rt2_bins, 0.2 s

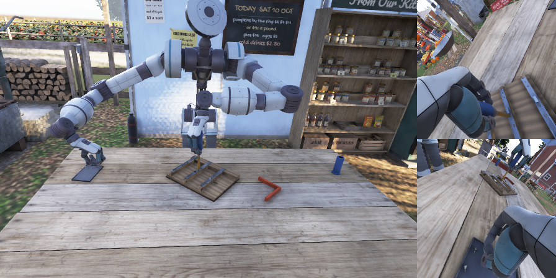R 491 -590 30, 0 5 -100, 17 98 4, 0, tips 24 50 133, 28 64 135, 9 55 84. L 558 -43 167, -1 22 -98, -87 49 12, 21, tips 22 -31 153, 34 -74 154, 9 -72 155. Base. Camera 1658 -118 750, -90 10 -43, 9 100 5

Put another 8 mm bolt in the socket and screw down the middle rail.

0 128 128 128 128 128 128 255 128 128 128 128 128 128 128 128 128 128 128 126 128 128 128 241 128 128 128 128 128 128 128 128 128 128 128 128
